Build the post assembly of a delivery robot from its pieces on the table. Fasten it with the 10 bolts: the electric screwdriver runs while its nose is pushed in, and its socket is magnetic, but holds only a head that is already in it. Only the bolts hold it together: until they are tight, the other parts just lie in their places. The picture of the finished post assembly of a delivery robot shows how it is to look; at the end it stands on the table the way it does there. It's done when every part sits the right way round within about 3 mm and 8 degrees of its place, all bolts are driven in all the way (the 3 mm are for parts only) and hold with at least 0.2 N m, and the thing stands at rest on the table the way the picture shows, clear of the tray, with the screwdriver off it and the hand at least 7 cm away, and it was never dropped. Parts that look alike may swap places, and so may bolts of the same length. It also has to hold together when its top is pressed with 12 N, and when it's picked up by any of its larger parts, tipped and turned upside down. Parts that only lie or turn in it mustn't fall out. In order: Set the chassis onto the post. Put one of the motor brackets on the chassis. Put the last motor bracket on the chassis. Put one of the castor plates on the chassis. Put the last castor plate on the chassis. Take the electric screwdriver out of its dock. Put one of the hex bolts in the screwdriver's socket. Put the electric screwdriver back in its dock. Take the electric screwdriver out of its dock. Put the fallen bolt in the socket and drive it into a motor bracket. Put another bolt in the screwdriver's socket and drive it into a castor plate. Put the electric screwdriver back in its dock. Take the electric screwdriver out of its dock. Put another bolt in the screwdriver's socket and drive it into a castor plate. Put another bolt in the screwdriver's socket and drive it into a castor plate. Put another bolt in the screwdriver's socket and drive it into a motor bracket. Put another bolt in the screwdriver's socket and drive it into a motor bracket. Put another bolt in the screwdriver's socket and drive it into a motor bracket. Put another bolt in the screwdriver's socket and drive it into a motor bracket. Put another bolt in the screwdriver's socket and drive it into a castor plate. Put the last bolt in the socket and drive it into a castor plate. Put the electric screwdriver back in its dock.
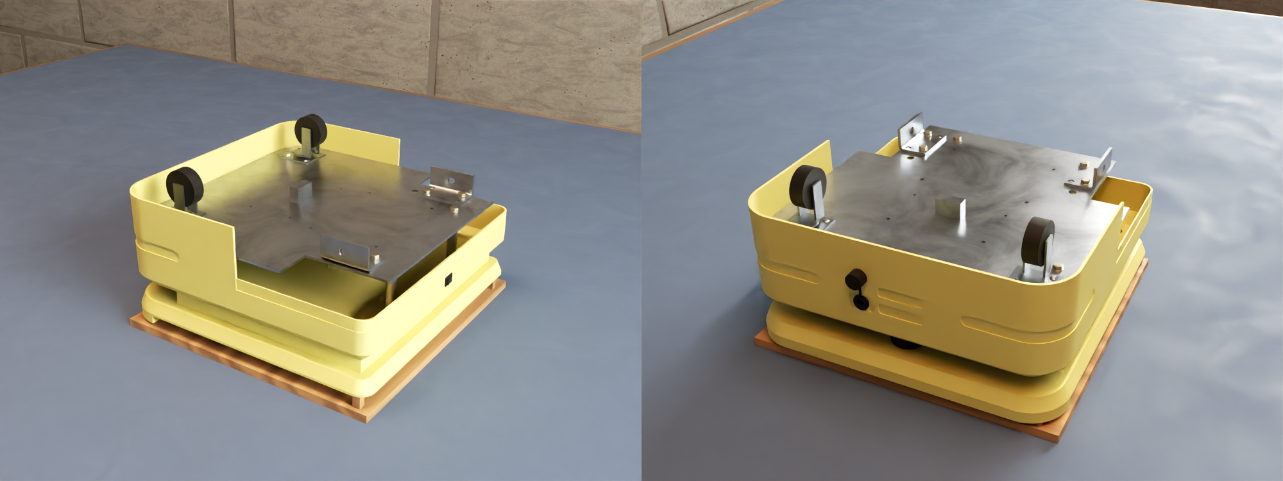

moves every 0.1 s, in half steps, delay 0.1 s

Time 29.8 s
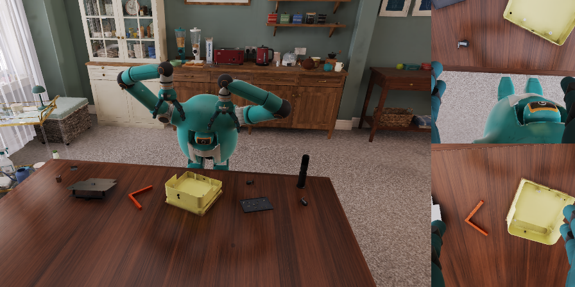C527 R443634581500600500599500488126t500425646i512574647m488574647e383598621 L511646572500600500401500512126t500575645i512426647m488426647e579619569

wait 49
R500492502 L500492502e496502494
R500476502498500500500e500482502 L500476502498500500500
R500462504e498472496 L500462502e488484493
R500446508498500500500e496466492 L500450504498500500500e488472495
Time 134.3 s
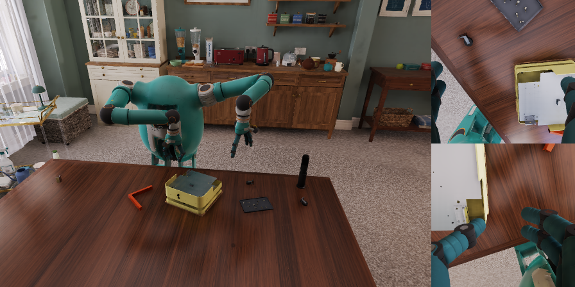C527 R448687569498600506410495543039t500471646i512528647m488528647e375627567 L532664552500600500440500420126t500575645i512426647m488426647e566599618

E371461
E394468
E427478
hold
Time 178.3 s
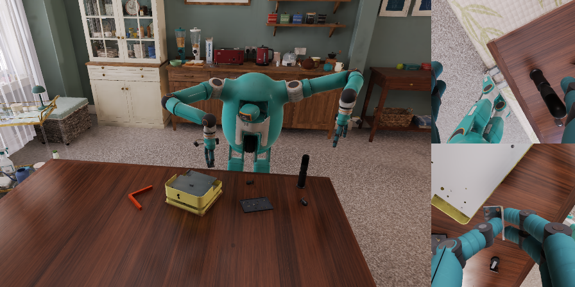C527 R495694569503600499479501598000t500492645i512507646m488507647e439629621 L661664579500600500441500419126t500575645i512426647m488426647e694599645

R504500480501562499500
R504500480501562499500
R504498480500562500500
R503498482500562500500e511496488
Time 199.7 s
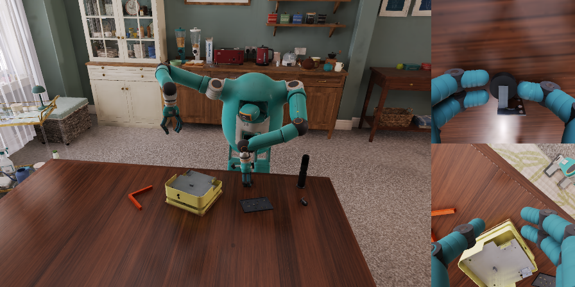C527 R442664603499600500583500555040t500471645i512528647m488528647e424599676 L548731574517599496525500597026t500522630i512479630m488479630e608649583

Lt500497500i500505500m500505500
Lt500497500i500505500m500505500
Lt500502500i500499500m500505500
Lt500499499i500501500m500501500
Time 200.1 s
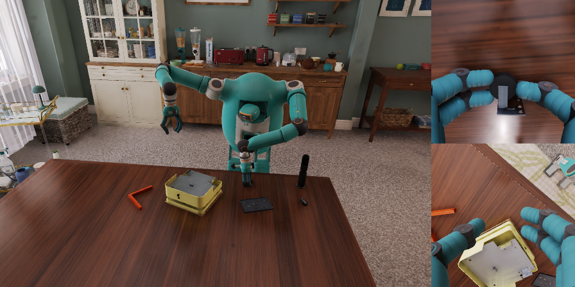C527 R442664603499600500583500555040t500471645i512528647m488528647e424599676 L548731574517599496525500597020t500521630i512483631m488484631e608649583

L501502501t500496497i500503498m500502498
Lt500492496i500506497m500504497
Lt500492496i500506497m500505497
Lt500492497i500507497m500506497
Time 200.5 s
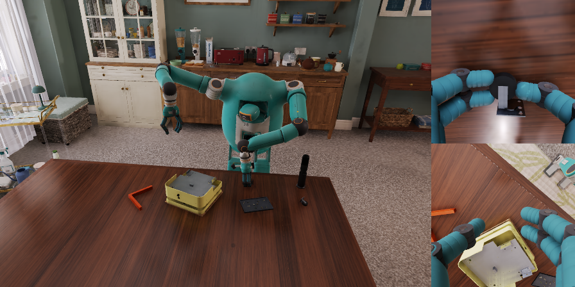C527 R442664603500600500583500555040t500471645i512528647m488528647e424599676 L548731574517599496525500597019t500520628i512483630m488484630e608649583

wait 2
L500502500
Lm500507497
hold
Lt500493498
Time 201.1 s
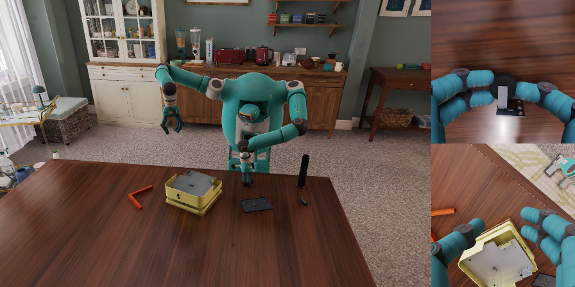C527 R442664603499600500583500555040t500471645i512528647m488528647e424599676 L548731574517599496525500597019t500520629i512483630m488484630e608649583

hold
hold
L500500500
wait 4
Lm500507496
hold
hold
hold
Lt500494498
hold
Le485462492
L500498500
L500492500
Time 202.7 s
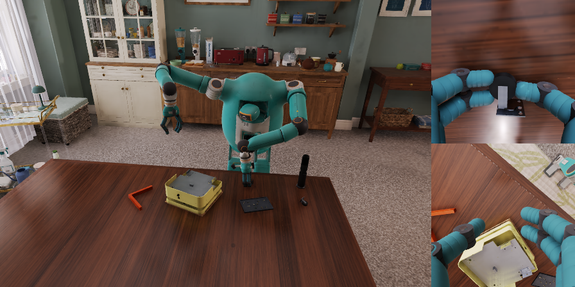C527 R442664603499600500583501555040t500471645i512528647m488528647e424599676 L548731574517599496525500597019t500520629i512483630m488484630e607646582

L501484501
L500470500
L500468500
L500476500
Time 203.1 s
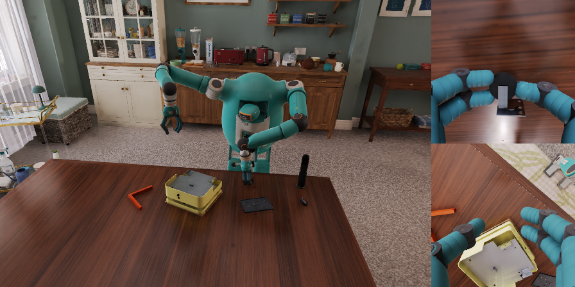C527 R442664603499600500583500555040t500471645i512528647m488528647e424599676 L548727574516599496525500597019t500520629i512483630m488484630e608641581

L500486500
hold
hold
hold
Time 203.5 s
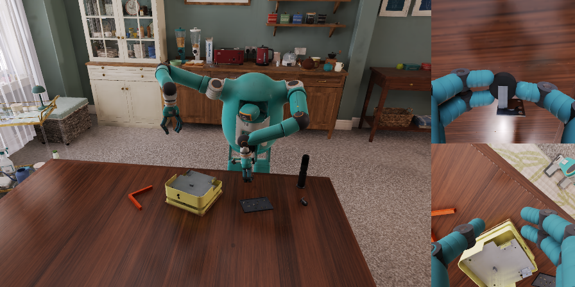C527 R442664603499600500583500555040t500471645i512528647m488528647e424599676 L548724574517599496525500597019t500520629i512483630m488484630e608640581

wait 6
Lm500508496
hold
L500496500500498503500
L501486499498496513500
L503476497493492525500
L504468499489488542500
L504470502488486556500
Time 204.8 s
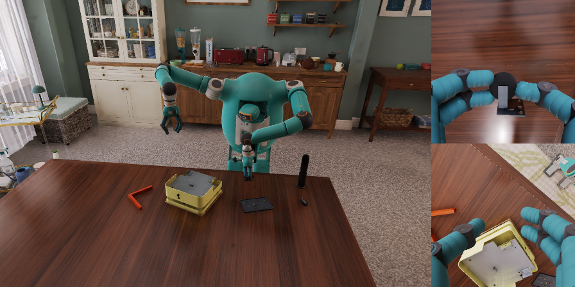C527 R442664603500600500583500555040t500471645i512528647m488528647e424599676 L548721574507600494522505598019t500520629i512483630m488484630e614638580

L506482500489484560500
R500500500 L504492499492484560500
L503498497495484561500
L501502492496486562500
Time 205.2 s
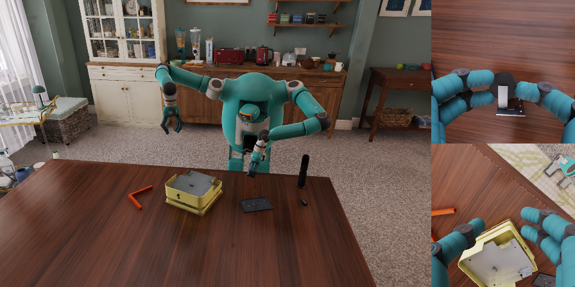C527 R442664603500600500583500555040t500471645i512528647m488528647e424599676 L548717574466593484504519598019t500520629i512483630m488484630e640642583

L497504481496488562500
L497506476499488562500
L500512482502490562500
L504520496502494562500
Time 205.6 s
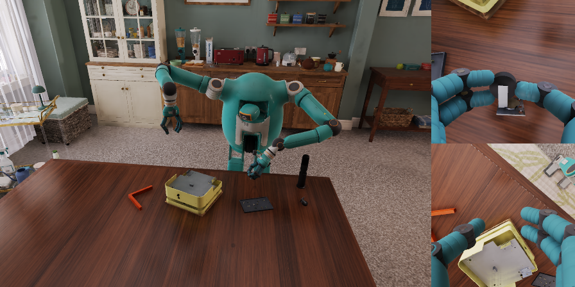C527 R442664603500600500583500555040t500471645i512528647m488528647e424599676 L546716570430567477485518597019t500520629i512483630m488485630e658656596

L510528515502494560500
L510530523503496551500
L506526519501498531500
L502522509500498516500
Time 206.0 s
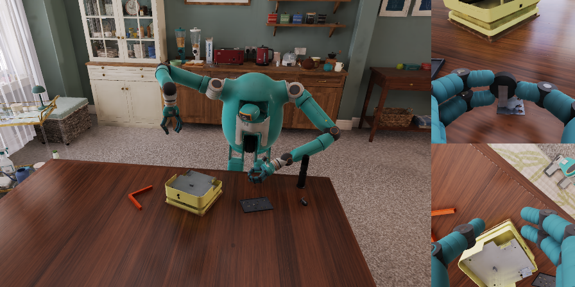C527 R442664603500600500583500555040t500471645i512528647m488528647e424599676 L548721572409533475476507597019t500520629i512483630m488485630e665671611

L500518503e493508501
L499514501
L499510499
hold
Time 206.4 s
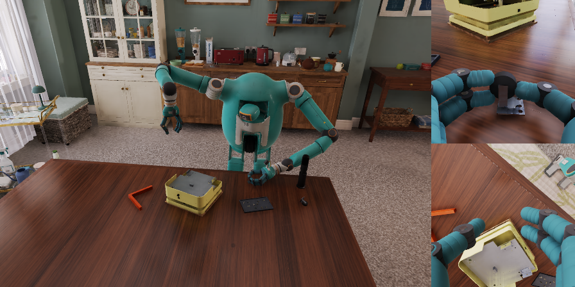C527 R442664603499600500583500555040t500471645i512528647m488528647e424599676 L548724573407526474475505597019t500520629i512483630m488485630e664674612

L501502501
hold
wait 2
Lt500495498i500505498m500505497
Lt500499499i500501499m500502499
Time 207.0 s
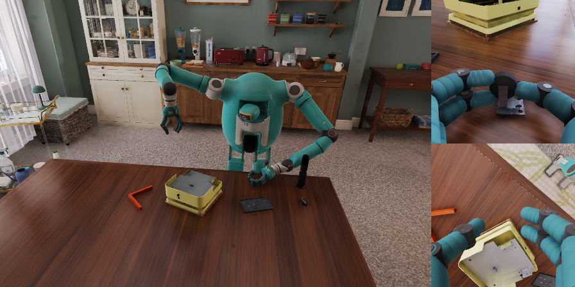C527 R442664603499600500583500555040t500471645i512528647m488528647e424599676 L548725574407526474475505597019t500520629i512483630m488485630e664674613

Lt500501500i500499500m500499500
Lt500502500i500498500m500497500
Lt500503500i500497500m500496500
Lt500504500i500495500m500494500
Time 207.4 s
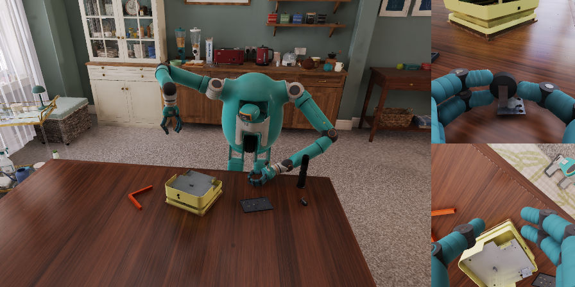C527 R442664603500600500583500555040t500471645i512528647m488528647e424599676 L548725574407526474475505597023t500522630i512482631m488483630e664674612

Lt500506500i500493500m500492500
Lt500504500
Lt500502500
hold
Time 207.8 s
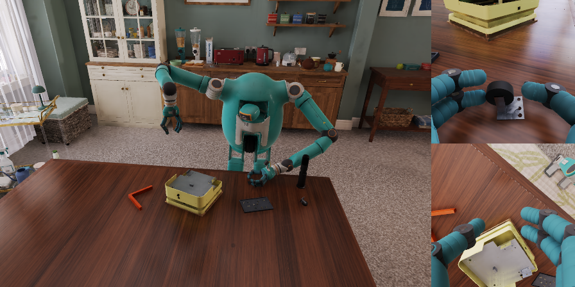C527 R442664603499600500583500555040t500471645i512528647m488528647e424599676 L548725574407526474475505597035t500528629i512475631m488475630e664674612

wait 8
L504498502
L511494504
L521488506
L528480507
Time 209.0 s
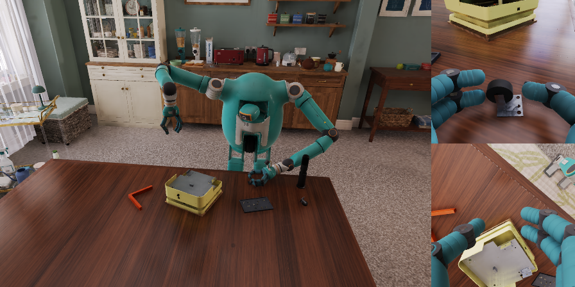C527 R442664603500600500583500555040t500471645i512528647m488528647e424599676 L550724574407526474475505597036t500528630i512474631m488474630e665674613

L528466507
L524452506
L517456504
L510468505
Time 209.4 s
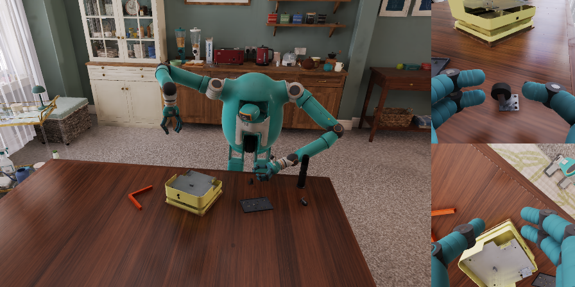C527 R442664603500600500583500555040t500471645i512528647m488528647e424599676 L555716576407526474474505597036t500528630i512474631m488474630e672668615

L505482503
hold
hold
hold
hold
